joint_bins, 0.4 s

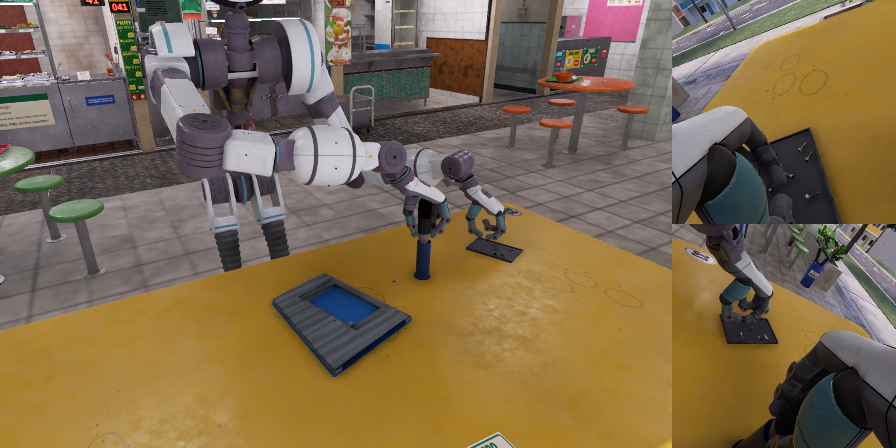R joints 93 4 -98 89 60 -46 24, 583 340 904, 1 1 -100, 34 94 1, 23, tips 21 31 153, 34 71 154, 8 78 153. L joints 8 25 29 105 24 -69 17, 532 614 790, 8 -9 -99, -83 -56 -2, 0, tips 24 -43 133, 27 -73 136, 9 -54 93. Torso joints 519. Base. Camera 1529 -368 1458, -83 38 -42, 43 90 -3

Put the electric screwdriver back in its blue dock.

126 128 128 127 127 129 128 17 128 128 128 128 128 128 128 128 128 128 128 128 128 128 128 128 0 128 128 128 128 128 128 128 128 128 128 128 128 128
